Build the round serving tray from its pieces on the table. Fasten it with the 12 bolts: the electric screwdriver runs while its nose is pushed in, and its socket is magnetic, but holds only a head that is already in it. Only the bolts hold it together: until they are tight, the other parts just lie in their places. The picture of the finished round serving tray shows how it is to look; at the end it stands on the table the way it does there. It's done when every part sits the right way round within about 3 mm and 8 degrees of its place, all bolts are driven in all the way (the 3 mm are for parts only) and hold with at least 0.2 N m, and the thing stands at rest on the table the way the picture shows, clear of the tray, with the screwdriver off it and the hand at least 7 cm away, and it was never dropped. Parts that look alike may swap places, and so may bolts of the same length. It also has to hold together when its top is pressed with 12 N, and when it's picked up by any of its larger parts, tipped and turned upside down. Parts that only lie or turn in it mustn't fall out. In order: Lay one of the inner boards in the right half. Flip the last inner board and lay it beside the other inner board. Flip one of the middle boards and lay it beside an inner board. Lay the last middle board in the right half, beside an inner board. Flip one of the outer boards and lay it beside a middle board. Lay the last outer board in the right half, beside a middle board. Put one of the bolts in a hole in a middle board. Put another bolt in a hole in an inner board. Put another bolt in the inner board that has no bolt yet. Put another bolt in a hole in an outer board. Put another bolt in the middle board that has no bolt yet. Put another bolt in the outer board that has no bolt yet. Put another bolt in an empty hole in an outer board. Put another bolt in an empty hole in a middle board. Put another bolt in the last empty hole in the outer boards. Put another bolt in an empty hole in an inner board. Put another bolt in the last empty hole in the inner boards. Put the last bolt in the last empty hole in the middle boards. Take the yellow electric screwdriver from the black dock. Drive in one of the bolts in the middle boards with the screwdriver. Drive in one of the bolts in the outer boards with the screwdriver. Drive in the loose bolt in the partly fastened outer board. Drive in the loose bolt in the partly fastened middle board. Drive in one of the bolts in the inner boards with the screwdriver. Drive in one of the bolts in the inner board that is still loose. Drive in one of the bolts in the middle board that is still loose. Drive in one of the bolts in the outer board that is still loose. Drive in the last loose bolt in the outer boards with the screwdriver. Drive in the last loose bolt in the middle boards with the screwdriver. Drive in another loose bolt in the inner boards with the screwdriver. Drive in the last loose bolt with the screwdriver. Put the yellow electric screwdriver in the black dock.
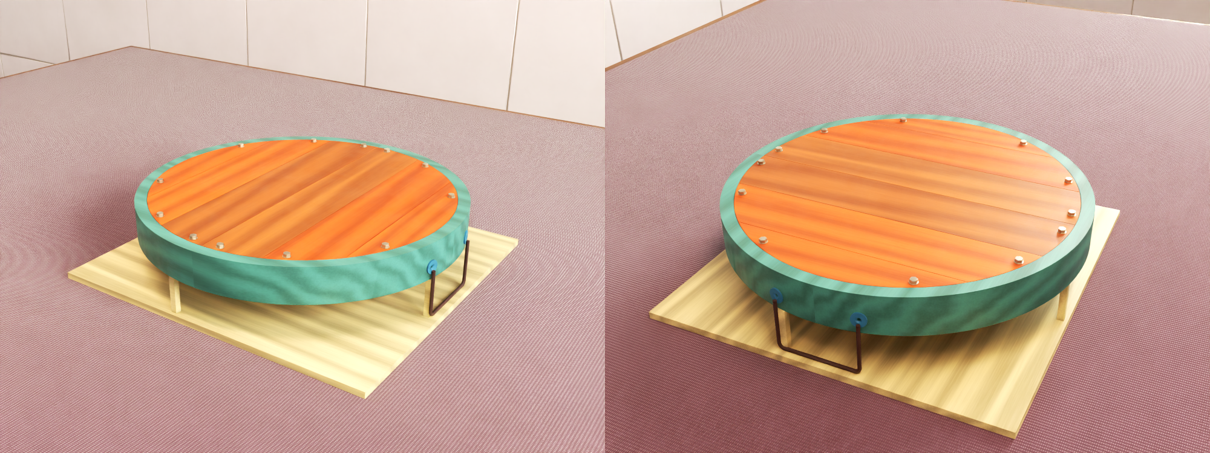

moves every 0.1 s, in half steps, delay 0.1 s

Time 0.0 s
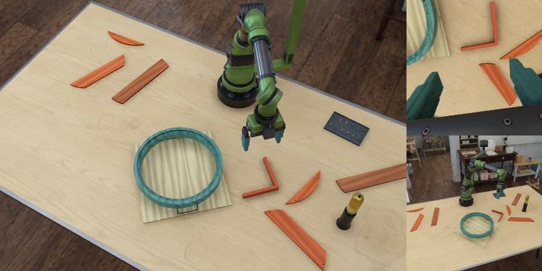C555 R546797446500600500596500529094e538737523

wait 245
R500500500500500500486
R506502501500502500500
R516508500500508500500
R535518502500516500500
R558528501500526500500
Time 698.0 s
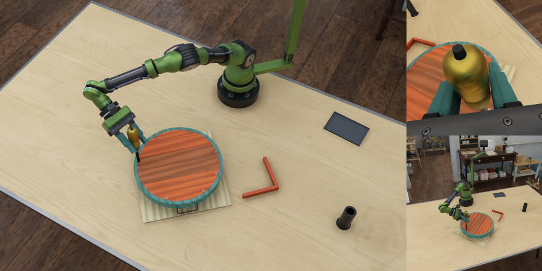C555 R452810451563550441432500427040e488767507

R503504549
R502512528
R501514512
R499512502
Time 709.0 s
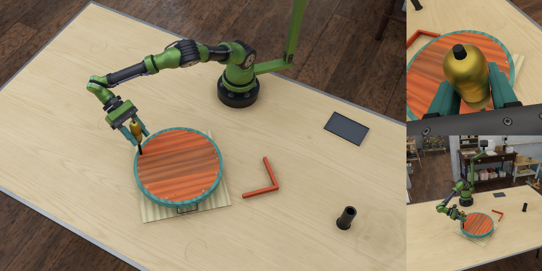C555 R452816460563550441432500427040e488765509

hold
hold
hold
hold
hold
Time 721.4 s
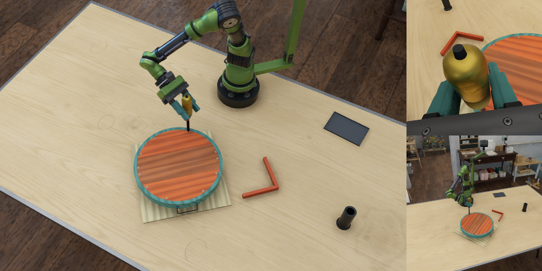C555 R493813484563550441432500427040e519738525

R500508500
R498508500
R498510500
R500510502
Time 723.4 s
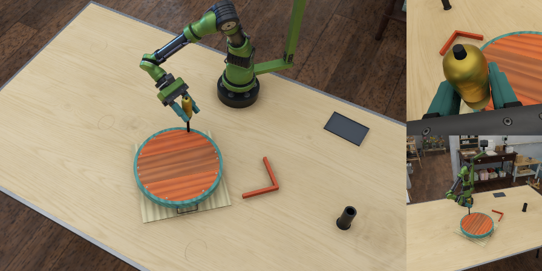C555 R493815484563550441432500427040e518739524

hold
hold
hold
R500510502
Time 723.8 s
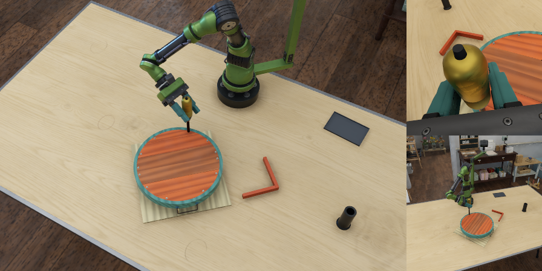C555 R493815484563550441432500427040e518739523

hold
hold
hold
hold
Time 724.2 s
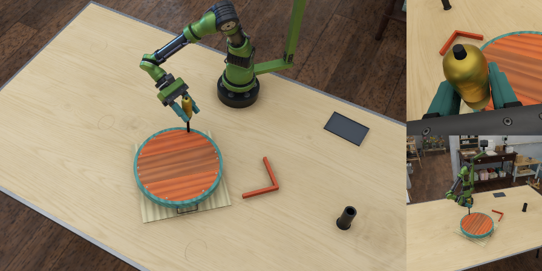C555 R493815484563549441432500427040e517739523

hold
R500510500
hold
hold
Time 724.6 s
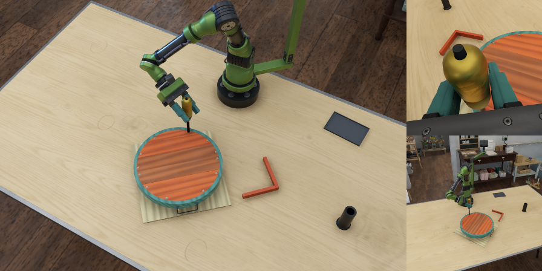C555 R493815484563550441431500427040e517739523

hold
hold
hold
hold
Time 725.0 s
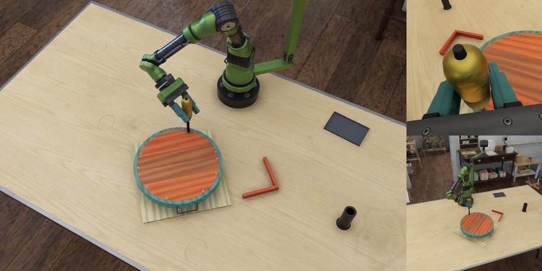C555 R493815484563550441432500427040e517739523

hold
hold
hold
hold
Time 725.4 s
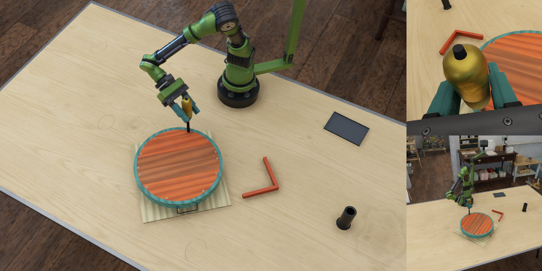C555 R493816484563550441432500427040e517740523

R500508502
hold
hold
hold
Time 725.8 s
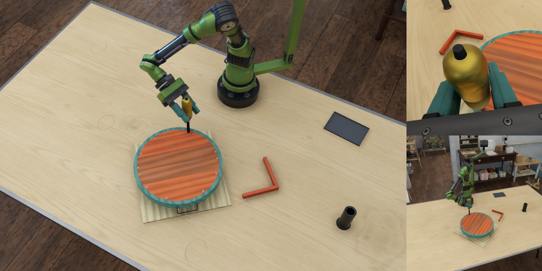C555 R493816484563550441432500427040e517740523

hold
hold
hold
R502508501
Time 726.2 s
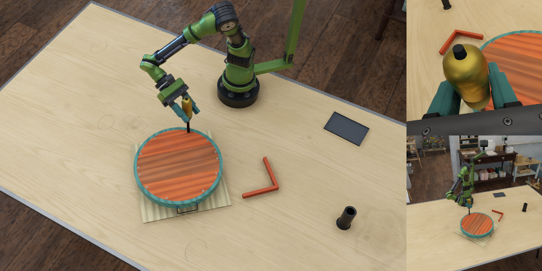C555 R493816484563550441432500427040e517740523

hold
hold
hold
R502508500
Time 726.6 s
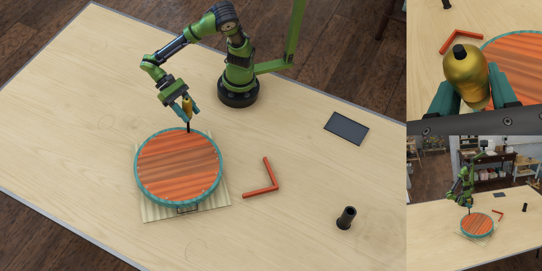C555 R493816484563550441432500427040e517739523

hold
hold
hold
hold
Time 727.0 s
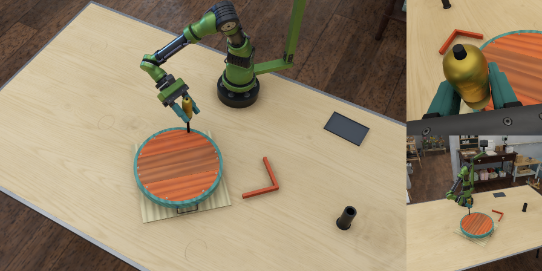C555 R493816484563550441432500427040e518739523

hold
hold
hold
hold
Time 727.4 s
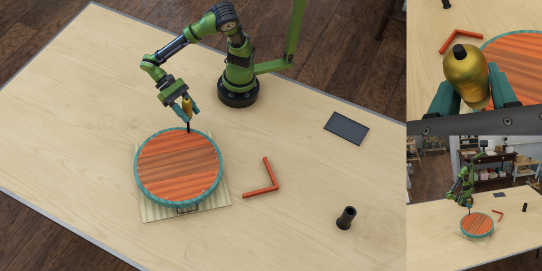C555 R493816484563550441432500427040e518739523

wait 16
R502500500
R502488500
R505476497
R515468492
R524472480
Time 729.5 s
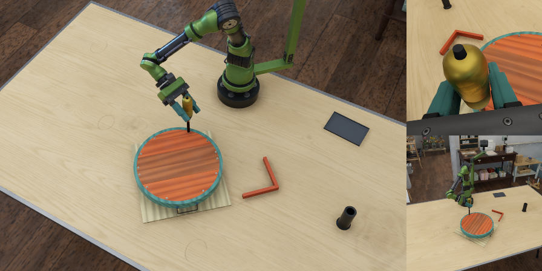C555 R494813483563550441432500427040e521737527

R530486462e528494504
R539494458
R549496474
R552496486
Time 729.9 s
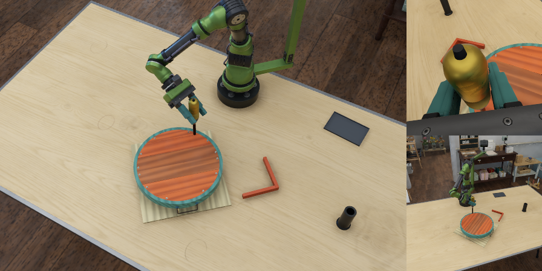C555 R500810477563550441432500427040e525736528

R546500485
R532506486
R515514494
R506516499
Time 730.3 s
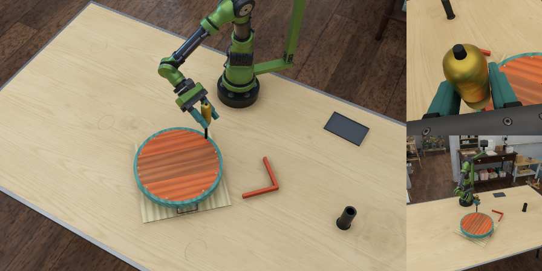C555 R510811474563550441432500427040e529734533

R500512502
R500508500
R500506500
R500508500
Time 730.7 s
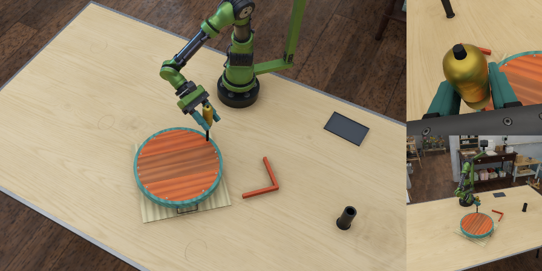C555 R510813474563550441432500427040e529735532

R500510502
R502512501
R502512501
hold
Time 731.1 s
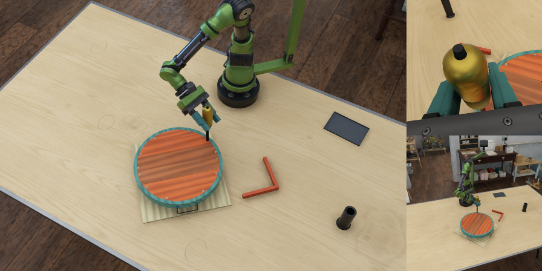C555 R510814474563550441432500427040e529735531

R502510500
hold
hold
R500510502
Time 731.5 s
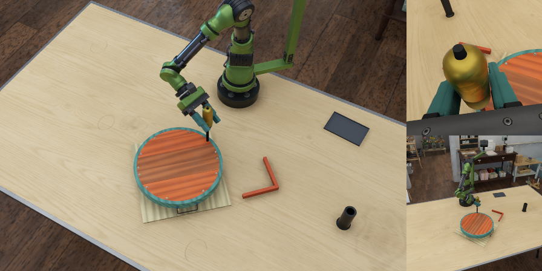C555 R510815474563550441431500427040e528735530

hold
hold
hold
hold
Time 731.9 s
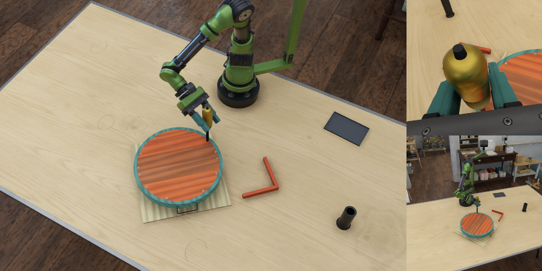C555 R510815474563550441431500427040e528735529

hold
hold
hold
R502510501
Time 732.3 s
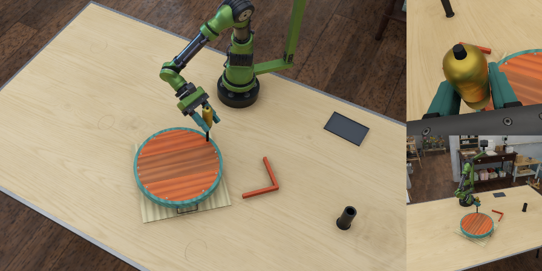C555 R510815474563550441432500427040e528735529

hold
hold
hold
hold
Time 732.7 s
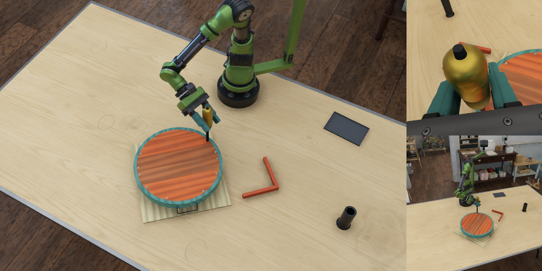C555 R510815474563550441432500427040e528735529

hold
hold
hold
hold
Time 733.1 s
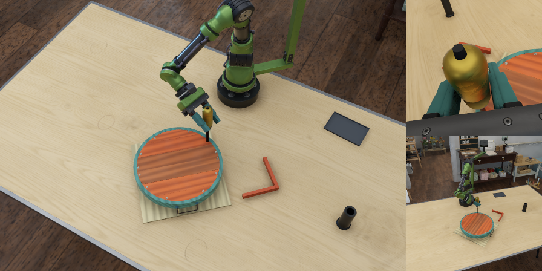C555 R510815474563550441432500427040e528735529

R500510502
hold
hold
hold
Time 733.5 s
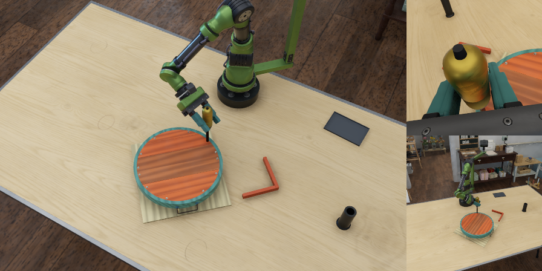C555 R510815474563550440431500427040e528736529

hold
R502510501
hold
R502510501
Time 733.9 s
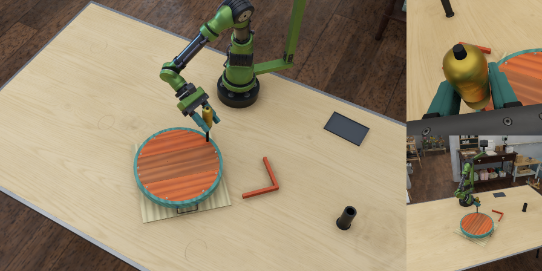C555 R510815474563550440431500427040e528736529

hold
hold
R502510500
hold
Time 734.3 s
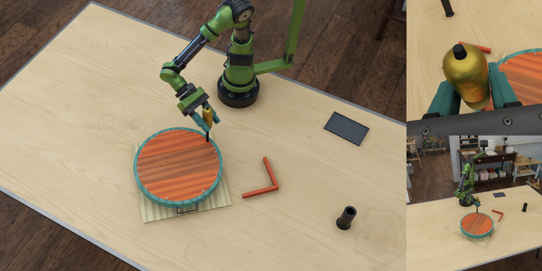C555 R510815474563550441431500427040e528736529

R502510501
hold
hold
hold
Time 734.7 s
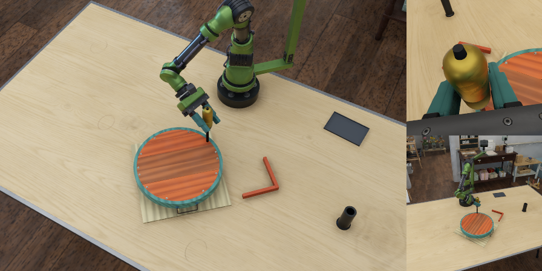C555 R510816474563550441432500427040e528736529

hold
hold
R502510501
hold
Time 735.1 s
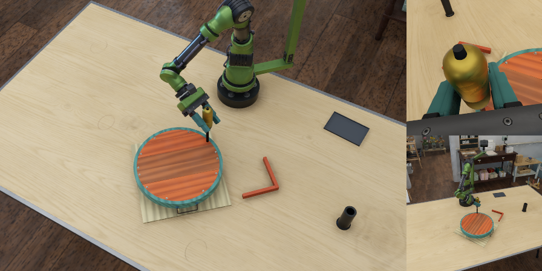C555 R510816474563550441432500427040e528736529

hold
hold
R502508501
hold
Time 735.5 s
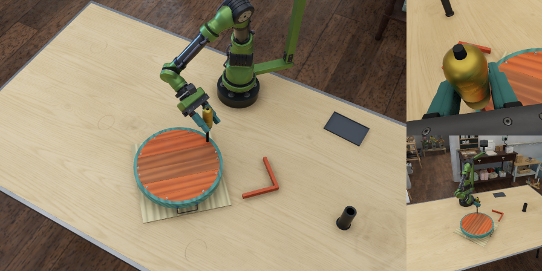C555 R510816474563550441432500427040e528736529

hold
hold
hold
hold
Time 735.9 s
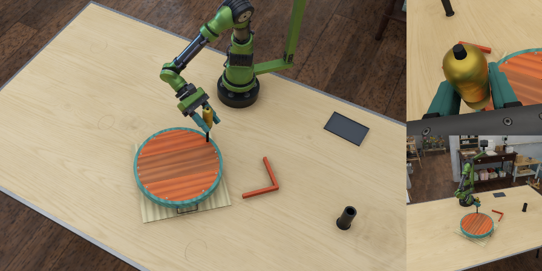C555 R510816474563550441432500427040e528736529

hold
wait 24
R502500500
R502488500
R506476492500500500500
